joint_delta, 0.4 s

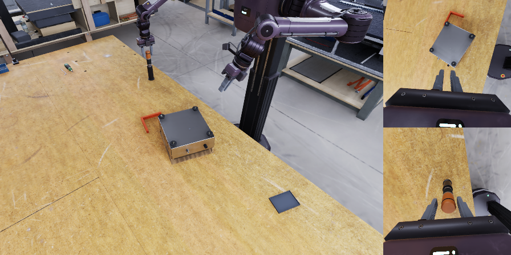R joints 86 70 -124 59 -56 17 5, 417 -613 962, -1 0 -100, -98 17 1, 48. L joints 102 65 -101 111 -63 4 55, 520 214 1173, 30 -30 -91, -95 -16 -26, 15. Torso joints 910. Base. Camera 1143 771 1748, -45 -55 -70, -78 63 0

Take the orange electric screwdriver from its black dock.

R410455508444574529526500 L500501500501500500500500 B500500500
